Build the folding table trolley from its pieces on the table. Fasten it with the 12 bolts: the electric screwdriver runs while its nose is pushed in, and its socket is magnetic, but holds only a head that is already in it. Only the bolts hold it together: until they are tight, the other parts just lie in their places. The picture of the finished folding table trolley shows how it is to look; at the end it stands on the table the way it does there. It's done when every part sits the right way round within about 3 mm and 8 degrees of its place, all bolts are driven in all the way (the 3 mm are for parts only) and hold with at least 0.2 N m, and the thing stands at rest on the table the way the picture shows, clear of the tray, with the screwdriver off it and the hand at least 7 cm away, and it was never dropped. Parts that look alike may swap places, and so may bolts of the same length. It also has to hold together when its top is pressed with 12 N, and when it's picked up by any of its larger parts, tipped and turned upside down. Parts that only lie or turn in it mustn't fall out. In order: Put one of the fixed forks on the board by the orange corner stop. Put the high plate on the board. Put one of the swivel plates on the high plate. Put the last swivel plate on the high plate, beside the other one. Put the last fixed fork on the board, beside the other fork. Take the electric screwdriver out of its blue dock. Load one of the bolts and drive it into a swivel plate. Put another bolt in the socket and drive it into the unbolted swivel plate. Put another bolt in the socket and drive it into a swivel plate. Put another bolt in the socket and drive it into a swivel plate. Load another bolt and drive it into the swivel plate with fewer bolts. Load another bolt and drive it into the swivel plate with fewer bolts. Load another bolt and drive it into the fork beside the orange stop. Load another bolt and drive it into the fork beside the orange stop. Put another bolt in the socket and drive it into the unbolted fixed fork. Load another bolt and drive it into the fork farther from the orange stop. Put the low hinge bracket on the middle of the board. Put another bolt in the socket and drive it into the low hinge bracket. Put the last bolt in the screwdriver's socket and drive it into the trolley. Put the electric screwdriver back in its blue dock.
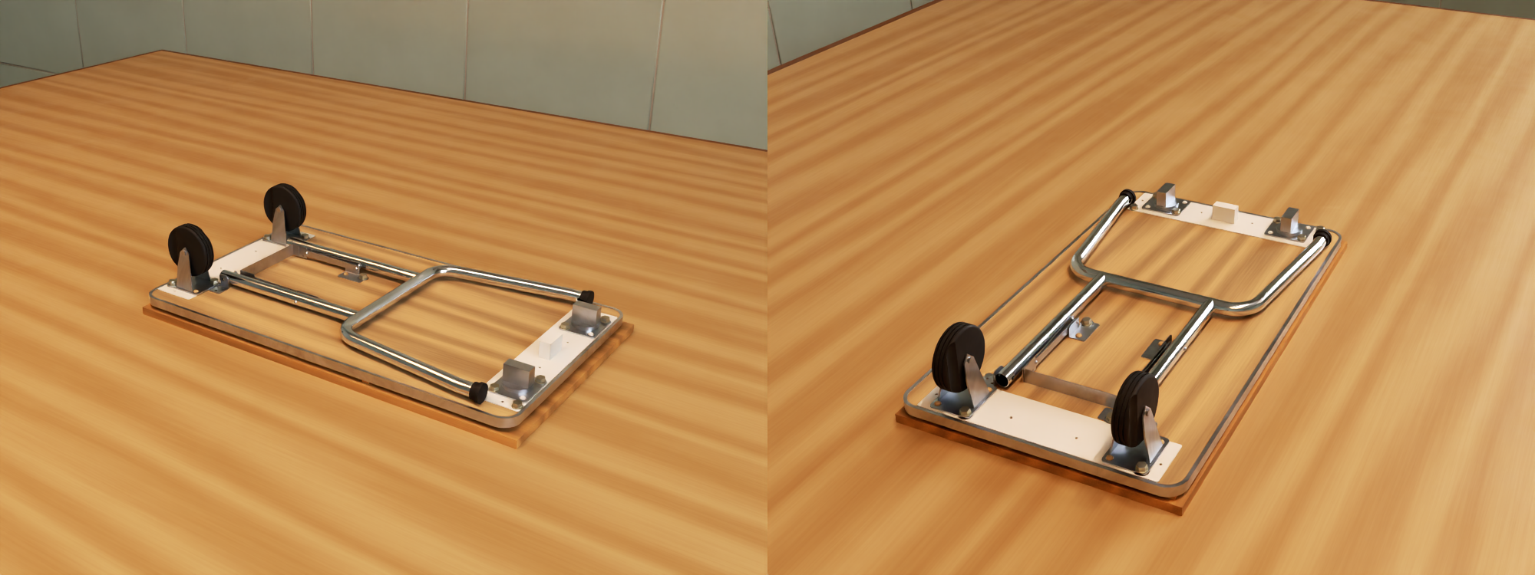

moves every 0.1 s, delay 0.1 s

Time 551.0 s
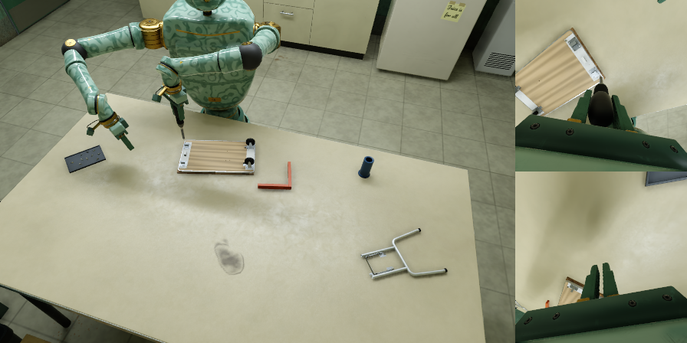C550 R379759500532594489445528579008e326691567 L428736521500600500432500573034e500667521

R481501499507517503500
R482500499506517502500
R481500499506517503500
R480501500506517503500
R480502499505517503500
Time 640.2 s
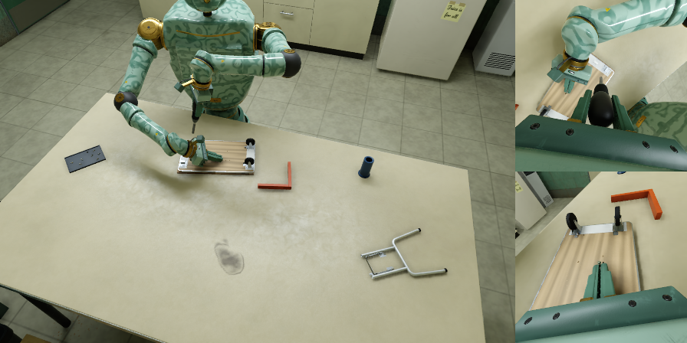C550 R470771495581556518521501402002e374728534 L450718508473596507465483592034e536674519

R499502500 L535499479503506515500
R499499500 L534503481502505515500
R498494500 L530507483502504514500
R497488501500502501500 L525510486501504513500
R493484503500506502500 L519510490501503510500
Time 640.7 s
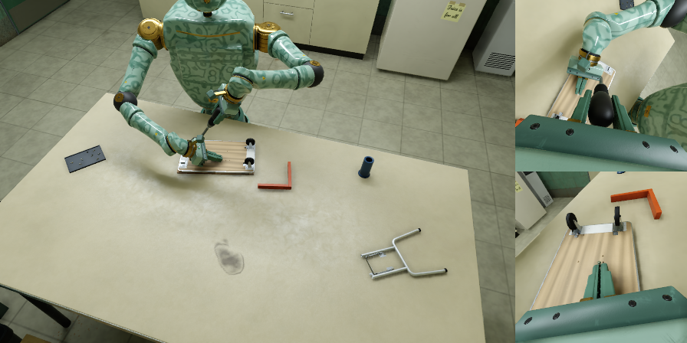C550 R470770495581556518521501402002e373727534 L469718498449584516481471594034e557689526

R488483506500509502500 L512507494501502506500
R484484508500513503500 L506503497500501503500
R482486508500516503500 L502501499
R480488508500517503500
R478488508500517503500
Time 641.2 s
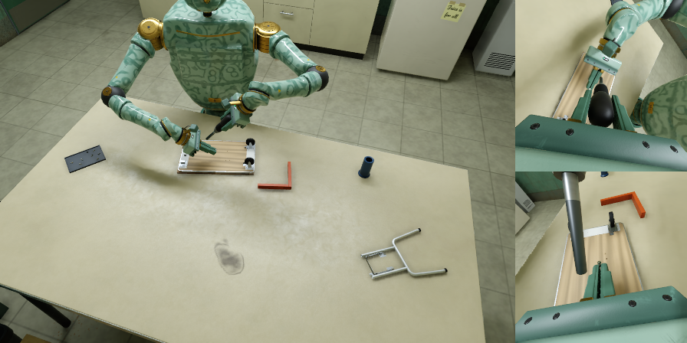C550 R463762498580561502501501400002e360723538 L475722494440578518488469594034e562696529

R478488507500516502500
R481489506500514501500
R486492505501511501500
R491495504501508501500e491495506
R495497503500505500500
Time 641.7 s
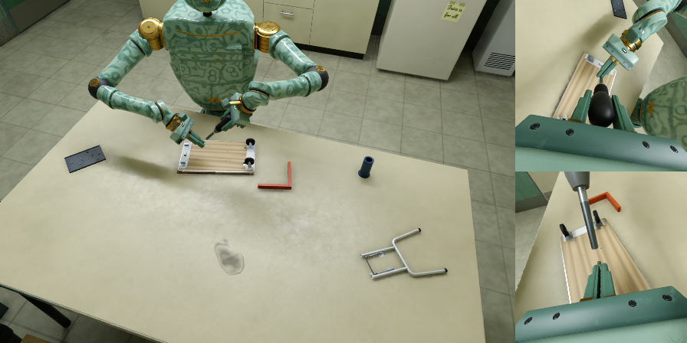C550 R452756501575563480474501403002e348719545 L475722494441578518488469594034e562696529

hold
hold
hold
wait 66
L500500501
L497502502
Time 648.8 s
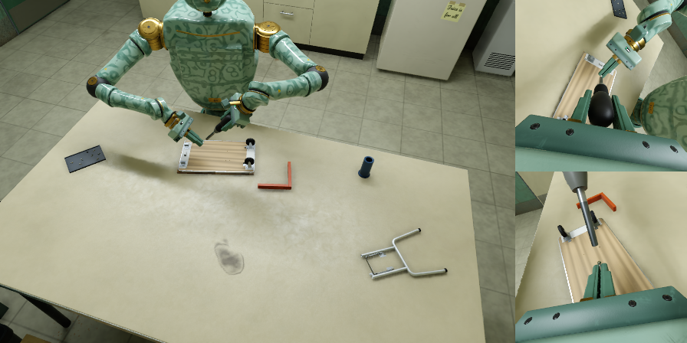C550 R451756502574563477470501405002e346718546 L475722494441578518488469594034e562696529

L495504503
L493507504
L493509505
L494507504
R500499501 L496504502
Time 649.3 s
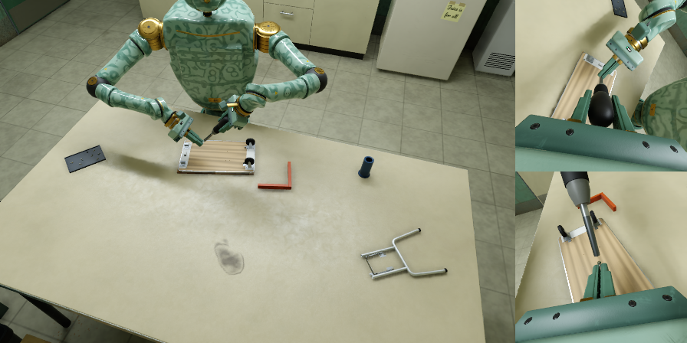C550 R451756502574563477470501405002e346718546 L472725496441578518488469594034e561698529

L497503502
L498503502
L498502502
R500498500 L497503502
L496504503
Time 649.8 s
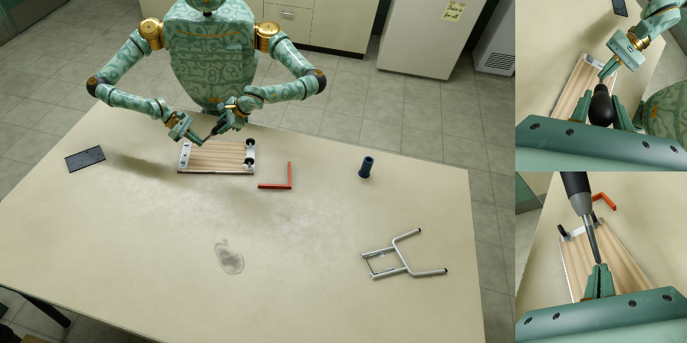C550 R451756502574564477470501405002e346718546 L471727496440578518488469594034e561699529

L496505503
L496505503
L496504503
L496503502
R502496500499500499496
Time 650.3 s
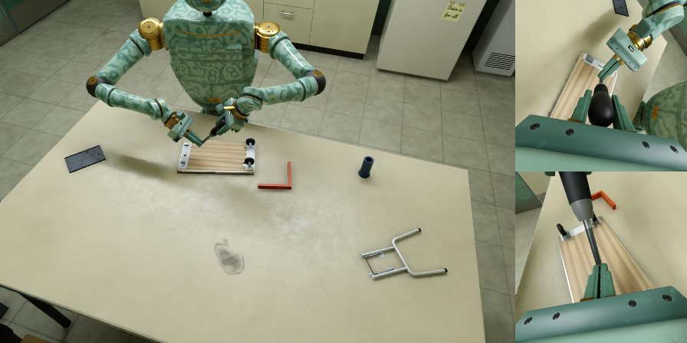C550 R450756502573564477469501405002e346718546 L469729497441578518488469594034e560700528

L497502502
hold
L499503502
hold
R502496501500499501500 L499503502
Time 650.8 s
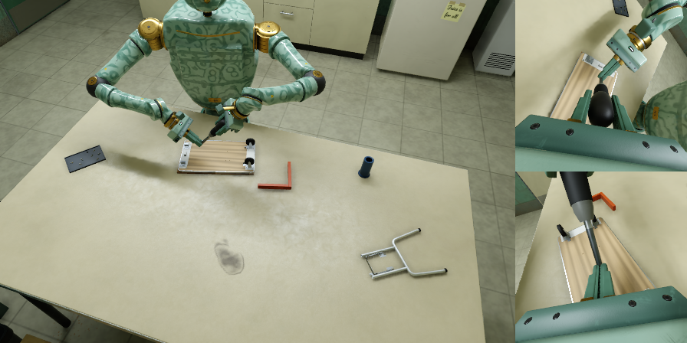C550 R450756502574563477469501405001e346719547 L469729496440578518488469594034e560700528

hold
R502496500
L499503502
hold
R502496500500500499508 L500501502
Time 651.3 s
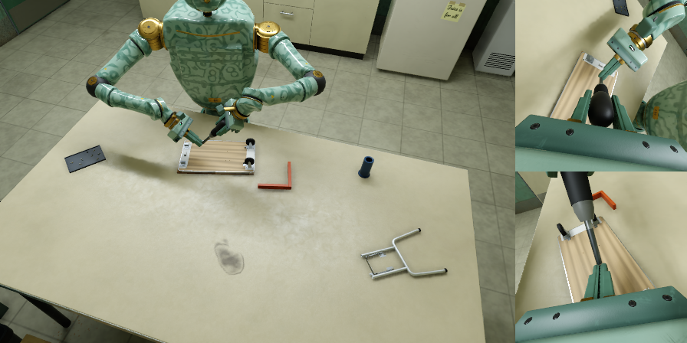C550 R450756502573564477470501405001e346718546 L469730496440578518488469594034e560701528

L502498501
R502496500499500499508 L503496501
L502497501
hold
hold
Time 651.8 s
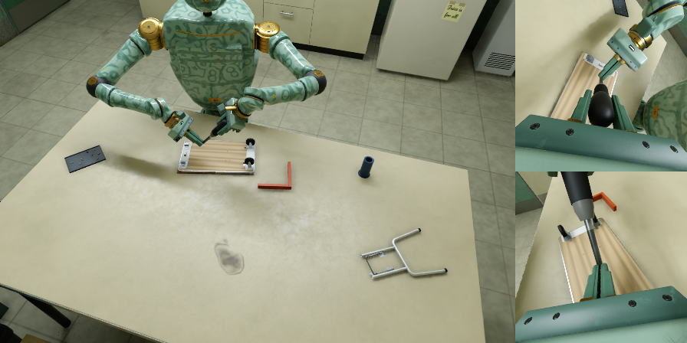C550 R451756502574564477470501405002e346718546 L471729496440578518488469594034e561700529

hold
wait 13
R500500501500500500514
R500500501500500500510
hold
hold
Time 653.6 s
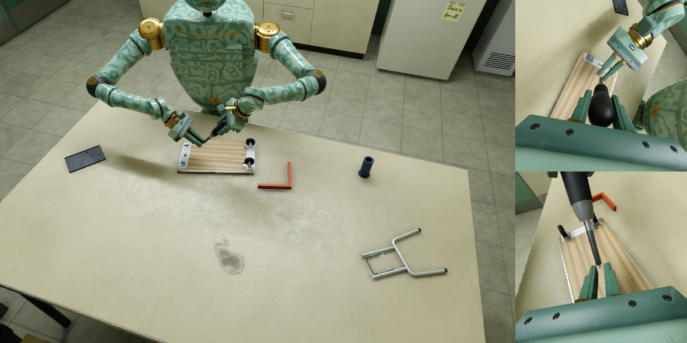C550 R451756502574564477470501405013e346718546 L471729496441578518488469594034e561700529

hold
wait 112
L501497501
R499499500 L502495500
R498497501 L504492499
R495495502 L502491500500499498500
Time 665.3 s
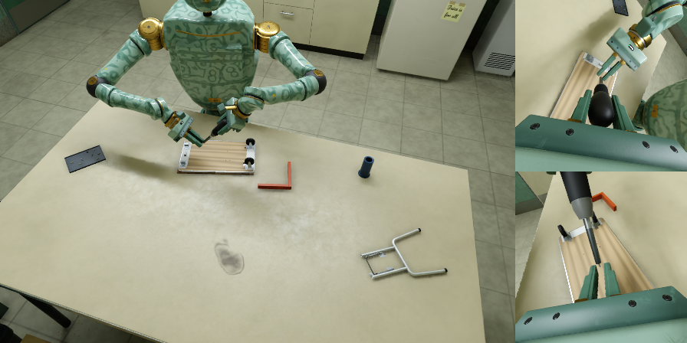C550 R451756502574564477470501405013e346718546 L471728496441578518488469594034e561700529

R491493503501501500500 L496493502500498495500
R487493503503503500503 L487495505499498492500
R483494503506505500500 L476498509498497489500
R481496503509508500497 L469501513498495486500
R480499500512510500500 L465503515498495485500
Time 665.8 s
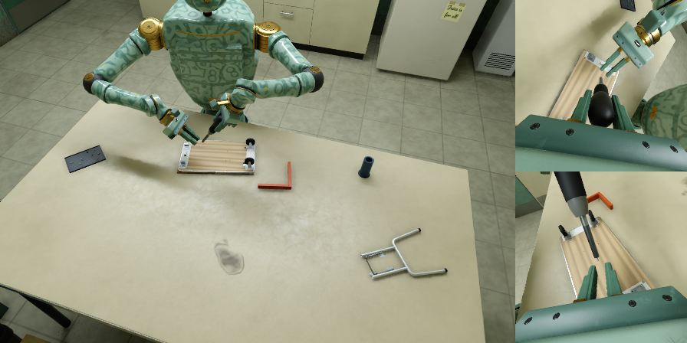C550 R445753503573565477466505406016e342716549 L466726498450585515481472594034e556694525

R480501499513511500497 L463504516498495485500
R480502499513512501500 L463505516498494485500
R479502500513512501500 L463504515497494485500
R479501500513512500500 L463504515496494485500
R479502499513513500500 L464505515496494486500
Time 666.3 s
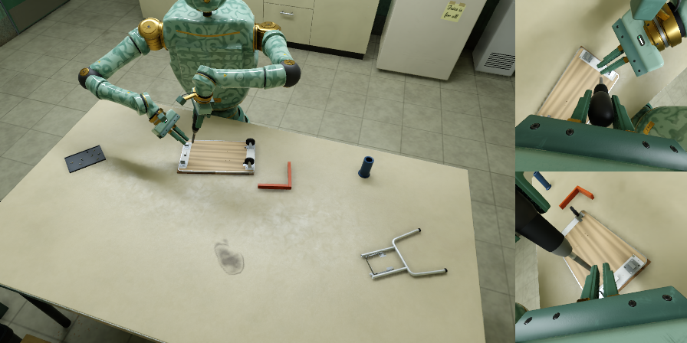C550 R434753502567571478447526419008e337713553 L446729505476597507464484592034e531681517

R479502499513513501500 L467506514496495487500
R478501499513513501500 L472507512497496489500
R478500499512513501500 L480507510498497492500
R478501499512514501500 L487506507498498495500
R480501500512514501500 L495505504
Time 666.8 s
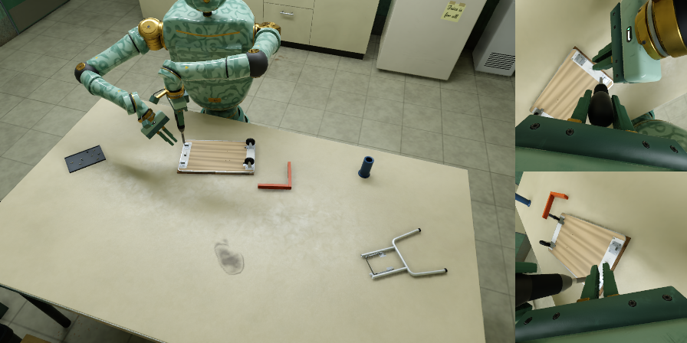C550 R422754502562576480430542443008e333710558 L430733512498600501454499589034e504673518

R480502500511514502500 L499503503
R479503499511514502500
R478504499511514501500
R479503500511514501500
R479502500511515501500
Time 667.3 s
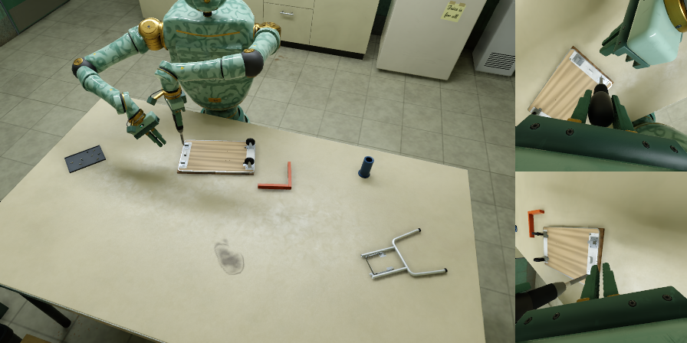C550 R411756501555582482417550474008e330708562 L428735513500600499454501589034e501673519

R479502500510515502500e496492505
R479503500510514502500
R478502500510515502500
R479502500510515501500
R479502500509515502500
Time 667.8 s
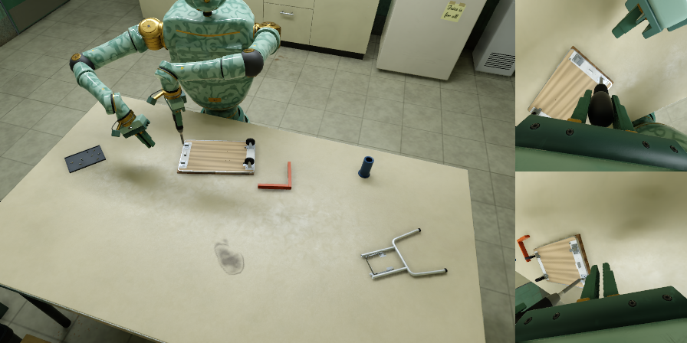C550 R399757501548586484413549508008e328705565 L428735513500600499454501589034e501673519

R478502500509516502500
R478501500509516502500
R478501499509516502500
R479501499508516502500 L500499500
R479501499508516502500
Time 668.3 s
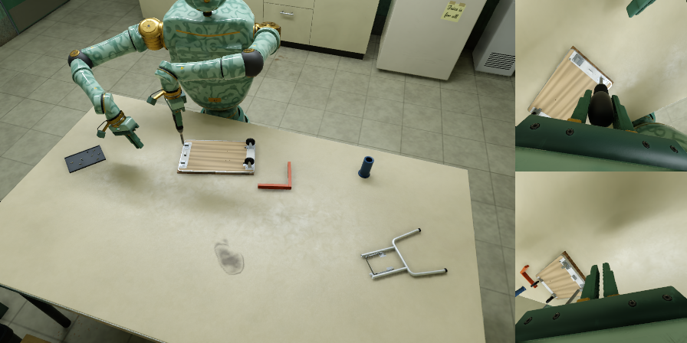C550 R388758500540590486419542541008e326703568 L428735513500600499454501589034e501673519

R478501499508516502500 L500499501500500499500
R478500499508516503500
R478501499507516503500
R478502499507516503500
R480502499507516503500
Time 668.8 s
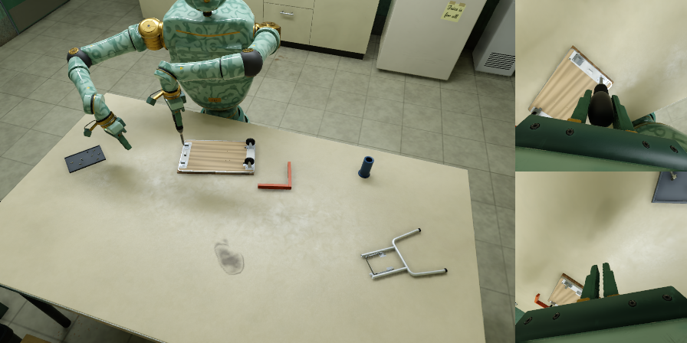C550 R376759499533594489435531569008e325701570 L428735513501600500454501589034e500673519

R480502499507517503500
R479503500506517503500
R478503500505517503500
R478502500505517503500
R478501500506517503500
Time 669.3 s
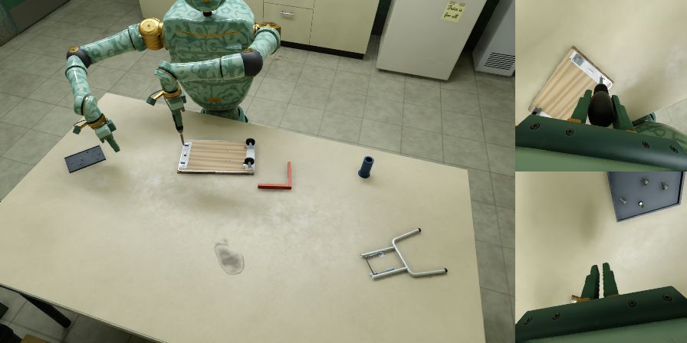C550 R364761498525597491459519589008e325701571 L428735513501600500454501589034e500673519

R478501499505517503500
R478501499505517503500
R477501499505517503500
R478501500504517504500
R480501501504517504500
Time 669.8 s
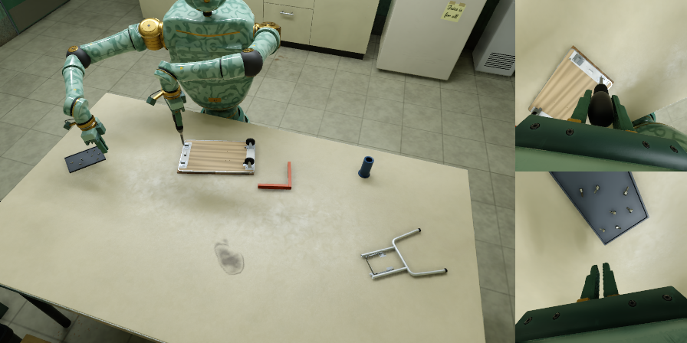C550 R352762497517598494489508599008e325700571 L428735513501600500454501589034e500673519

R479500500504517504500
R479500500503517503500
R479500499503518504500
R479501500503518504500
R479501499503517504500
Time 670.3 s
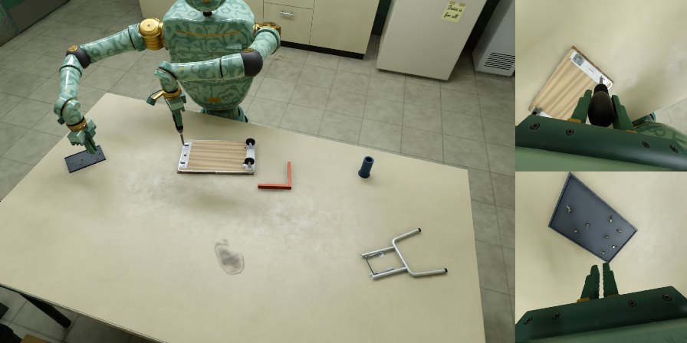C550 R341762497509600497522501598008e325700571 L428735513501600500454501589034e500673519

R479501498502517504500
R481502497502517504500
R483505498501515504500
R486508500501512503500
R490510501501507502500
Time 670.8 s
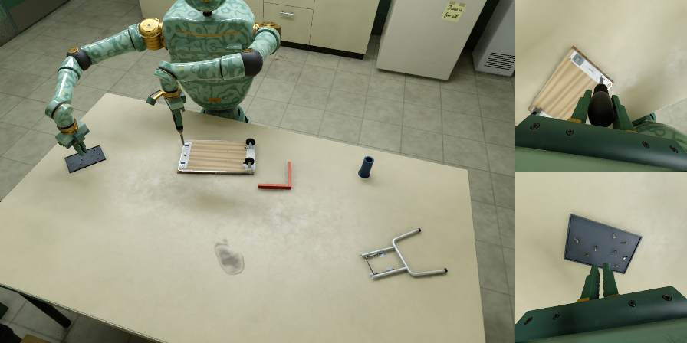C550 R330764495502600499551500586008e326701569 L428735513501600500454501589034e500673519

R494510501501504501500
R498508501500502501500
R500505501e500498500
hold
hold
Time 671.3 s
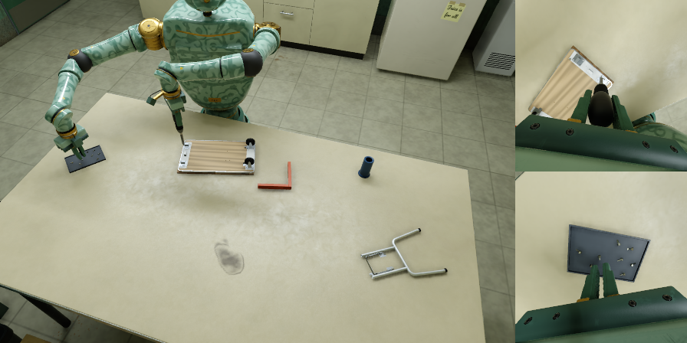C550 R327769495499600500558500582008e326702568 L428735513501600500454501589034e500673519

hold
hold
R500499500
hold
hold
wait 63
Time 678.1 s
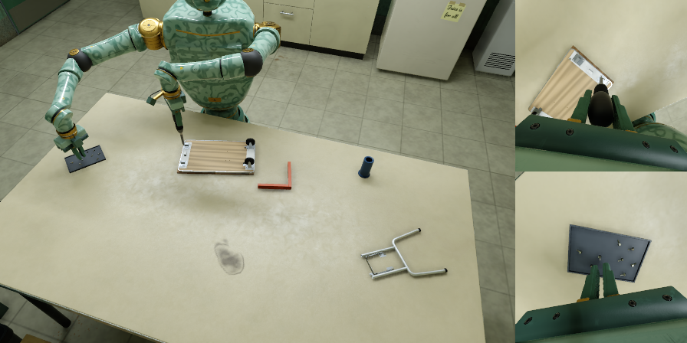C550 R327769495499600500557500582008e326701568 L428735513501600500454501589034e500673519

hold
hold
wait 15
R500499501500499500500
R500499500500497500500
R500500499500495500500
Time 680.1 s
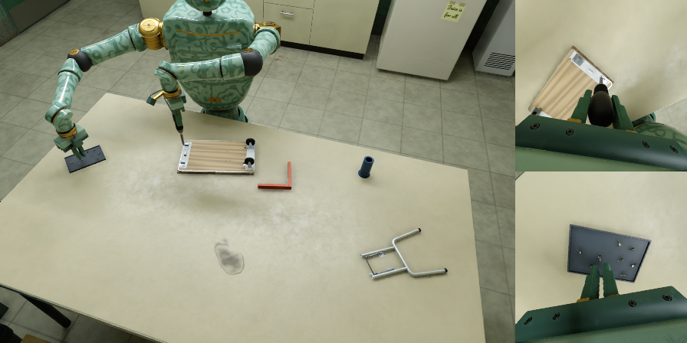C550 R327769495499600500556500583008e326701568 L428735513501600500454501589034e500673519

R500500498500492500500
R499499497500489500505
R498499496500486500500
R497499496500484500500
R498499496500484500500
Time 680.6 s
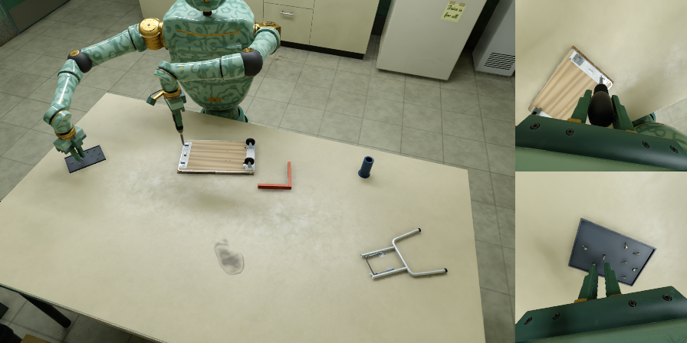C550 R326769493500600501539500592013e327702566 L428735513501600500454501589034e500673519

R498499496500484500500
R498500496500483500500
R498500497500484500500
R498499497500487500503
R499498498500490500500
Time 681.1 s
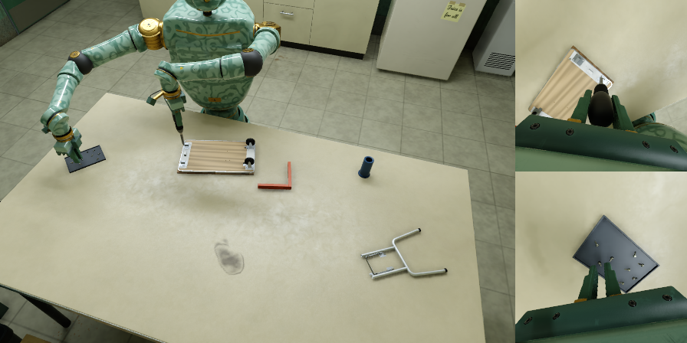C550 R325769491500600501509499600014e328702563 L428735513501600500454501589034e500673519

R499498499499493500497
R499499501499496501500
R500499501500498501500
hold
hold
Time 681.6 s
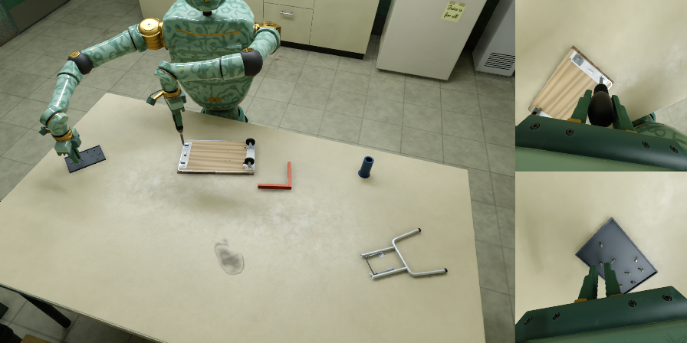C550 R324769491499600500500500600013e329701563 L428735513501600500454501589034e500673519

hold
hold
R500499501500500500503
hold
R500500501500500500497
hold
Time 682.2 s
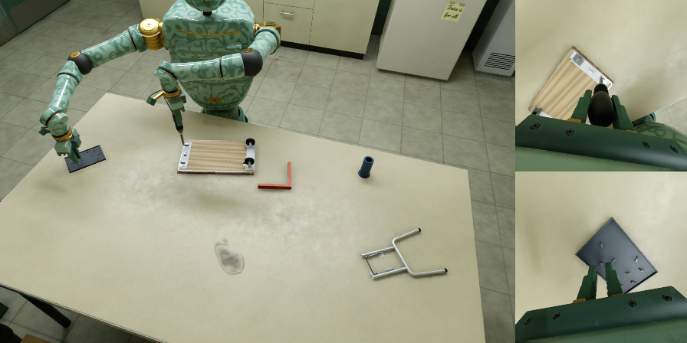C550 R324769491499600500500500600016e329701562 L428735513501600500454501589034e500673519

hold
hold
hold
hold
hold
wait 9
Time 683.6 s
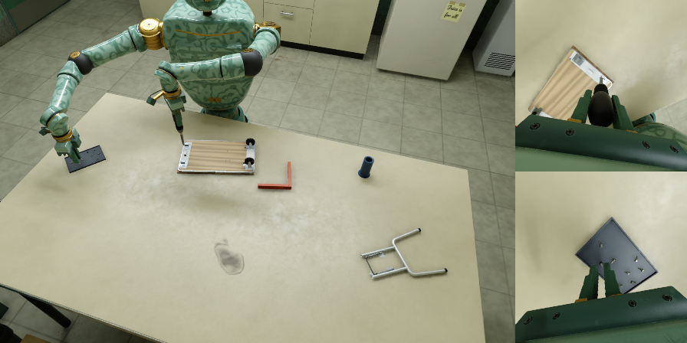C550 R324769491499600500500500600012e329701562 L428735513501600500454501589034e500673519

hold
hold
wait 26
R500501501 L500500501
R500504501 L500503501
R501507500500500499500 L500506502
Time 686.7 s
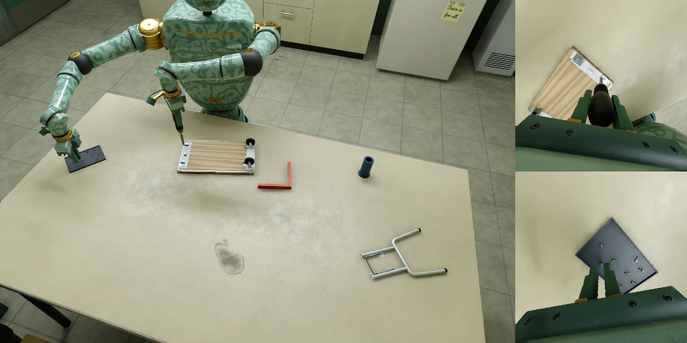C550 R324769491499600500500500600012e329701562 L428736513501600500454501589034e500673519

R501508500 L499507502
R500507500 L499506501
R500506500 L500504500
R501505501 L501502501
R501504501 L501501501
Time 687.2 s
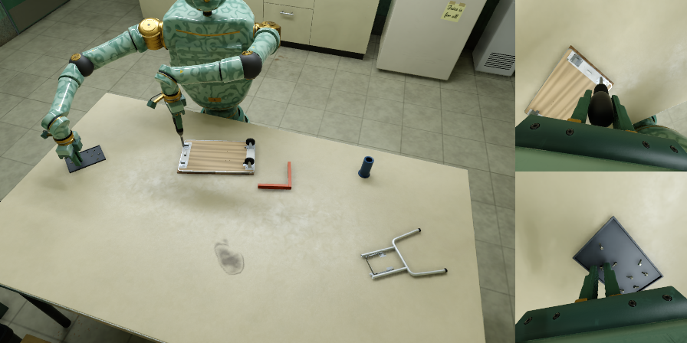C550 R324774491500600501500499600012e330703562 L428739513501600500454501589034e500675519

R500502501 L500499500
R500501501500501500497
L501499500
R501500500500500500497 L502499501
R501499500 L501499502
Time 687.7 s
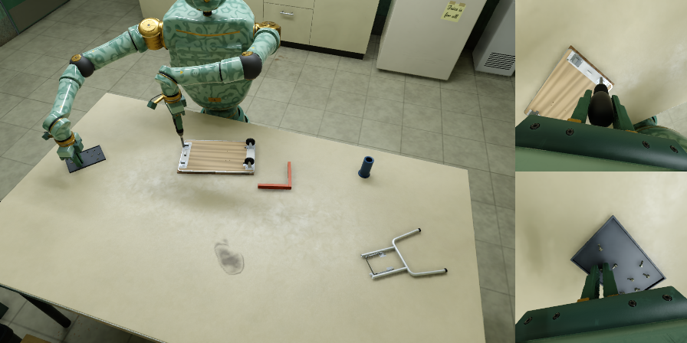C550 R324775491500600501501499600008e330704562 L428740513501600500454501589034e500676519

L499499503
hold
L499499501
R500499501 L500499499
L500500499
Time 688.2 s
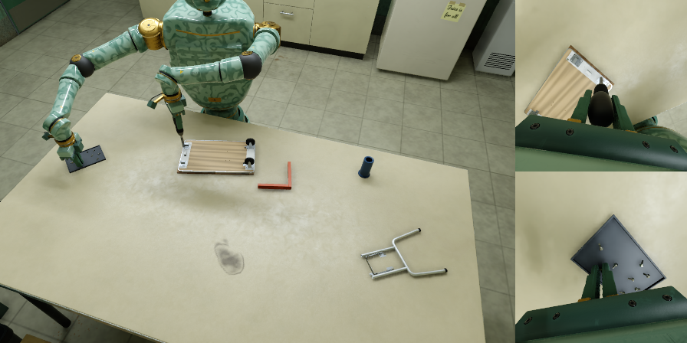C550 R325775491500600501500499600006e330704561 L428740513501600499454502589034e500675519

L500500500
L500500501
hold
hold
hold
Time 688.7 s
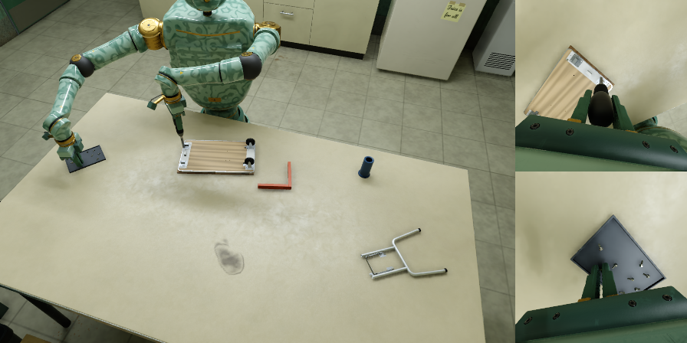C550 R325775491500600501500499600006e330704562 L428740513501600499454501589034e499676519

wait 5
L500499501500500501500
hold
hold
L500498501
hold
hold
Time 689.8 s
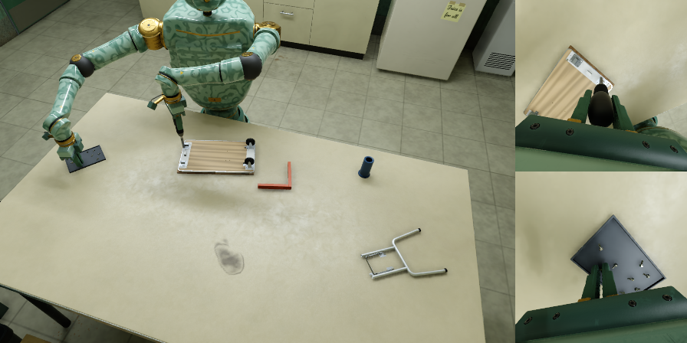C550 R325775491500600501500499600006e330704562 L428740513501600499454501589034e500676519

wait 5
R500498501
R500497501
R497495501
R494493501
R491495501
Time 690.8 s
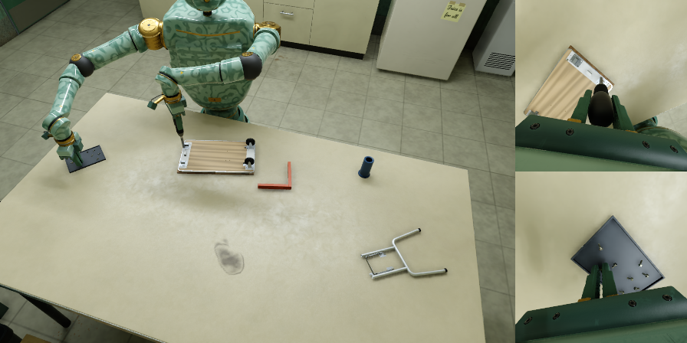C550 R324774491500600501500499600006e330703562 L428740513501600499454501589034e500676519

R490499500
R493503500
R498504501
R500504501
R500503501499500500506
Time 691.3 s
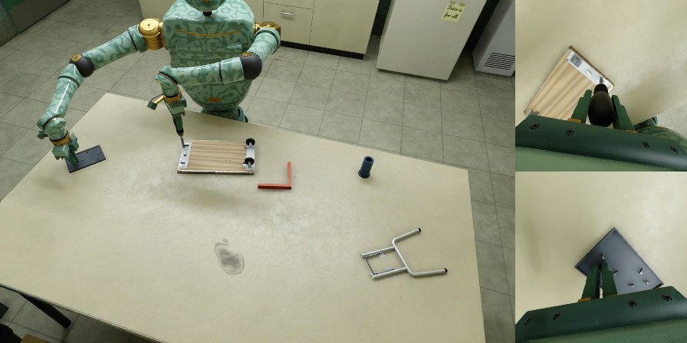C550 R320774491500600501500499600006e330704561 L428740513501600499454501589034e500676519

hold
R500500500
R501499500
R501497500
R501493501
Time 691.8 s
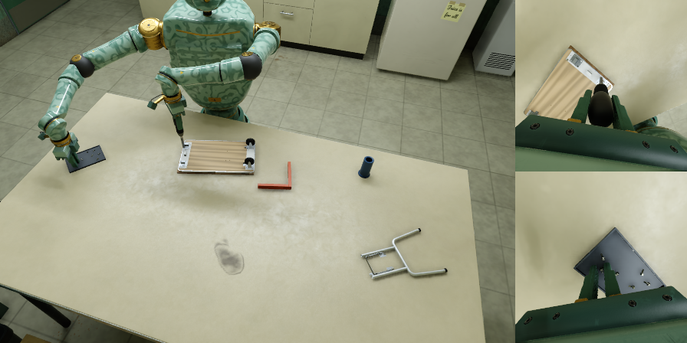C550 R321775491500600500500500600012e330704561 L428740513501600499454501589034e500676519

R502490501500500500497
R504489500500500500508
R506489500
R506491501
R505493501500500500497
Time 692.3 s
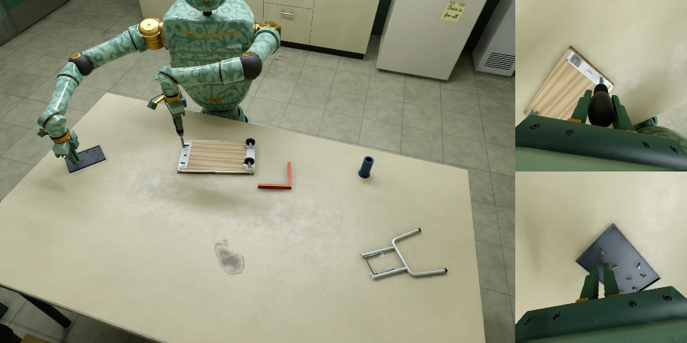C550 R322771491500600500500500600010e329702562 L428740513501600499454501589034e500676519

R503495500
R502498500500500500504
hold
hold
R500499501
